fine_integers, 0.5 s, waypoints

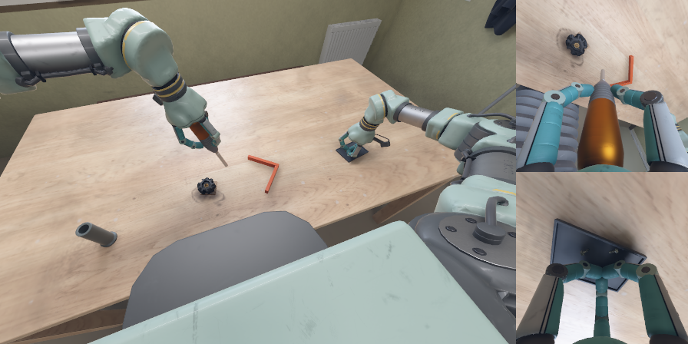R 461 -561 763, 9 1 -100, -5 100 1, 0, tips 0 -7 133, 6 4 133, -7 4 133. L 475 -13 995, 0 -23 -97, 93 -35 8, 29, tips 0 23 146, 20 -10 145, -20 -11 145. Base. Camera 94 -26 1352, 54 -19 -82, -33 -94 0
46086,-56099,76304,-827,30527,161,0,0,-700,13288,632,392,13273,-740,376,13288,47509,-1318,99546,24297,16580,-1971,2902,0,2270,14621,1996,-1038,14531,-1968,-1055,14535,0,0,0

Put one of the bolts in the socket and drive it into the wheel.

46118,-55913,77542,-836,30519,166,0,0,-244,13005,62,28,12892,-112,102,12906,47529,-1320,99649,24299,16584,-1969,1414,100,-228,13322,-606,1154,12429,334,549,12938,-1,8,1
